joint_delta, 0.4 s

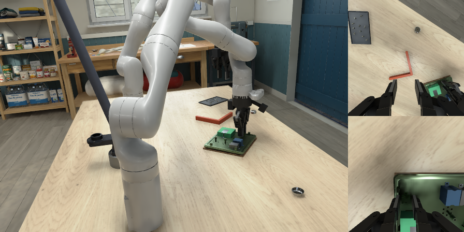R joints 63 55 38 80 -36 57 -59, 474 59 803, 1 -1 -100, -65 -76 0, 25. L joints -28 27 -46 98 21 64 -54, 478 301 981, 0 0 -100, 50 -87 0, 37. Camera 71 -945 1265, 12 93 -34, 99 -16 -7

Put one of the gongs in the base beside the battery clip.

R501478508503512517499500 L518570506456550495541508
